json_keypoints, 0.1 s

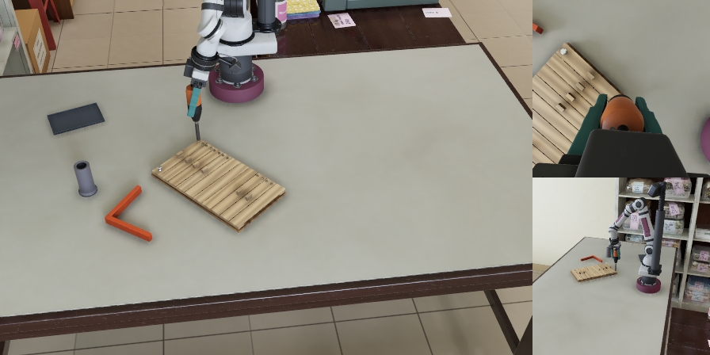R 275 -136 137, -5 -27 -96, -99 17 0, 37. Camera 1654 -99 1130, -73 8 -67, 12 99 -1
{"arm": {"points": [280.6, -103.4, 252.1, 302.8, -140.5, 136.6, 246.7, -130.9, 136.8]}}

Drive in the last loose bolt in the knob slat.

{"arm": {"points": [280.9, -102.9, 247.0, 298.1, -139.6, 131.6, 251.4, -131.7, 131.8]}}
